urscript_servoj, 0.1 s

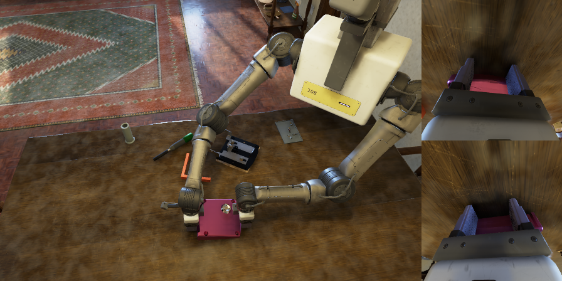R joints 55 22 -64 52 -124 78 76, 639 -235 22, 2 -3 -100, -76 -65 0, 64. L joints 40 -7 -54 62 27 -96 1, 502 -72 16, -3 4 -100, 76 65 0, 64. Torso joints 614. Base. Camera 969 117 1095, -51 -38 -77, -59 81 -1
servoj([0.9563, 0.3791, -1.1196, 0.9097, -2.1645, 1.3626, 1.3329]) # right
rq_move(82) # right
servoj([0.6909, -0.1277, -0.9354, 1.0871, 0.4734, -1.6773, 0.0088]) # left
rq_move(81) # left
set_torso([0.614])
set_base([0.000, 0.000, 0.0000])

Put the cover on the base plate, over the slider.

servoj([0.9684, 0.4048, -1.1167, 1.0006, -2.1463, 1.4216, 1.3681]) # right
servoj([0.7132, -0.1307, -0.9178, 1.1409, 0.4803, -1.7196, 0.0276]) # left
set_base([0.000, 0.000, 0.0002])
